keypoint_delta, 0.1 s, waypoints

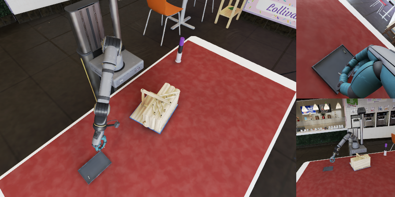R -217 855 350, 18 98 -5, -55 6 -83, 0, tips 15 33 90, 16 44 91, 5 36 58. Base. Camera 946, 1 79 61, 100 -1 0

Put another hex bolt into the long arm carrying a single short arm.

R575448537467504529471504517t501502499i500499499m501500499 B500500500
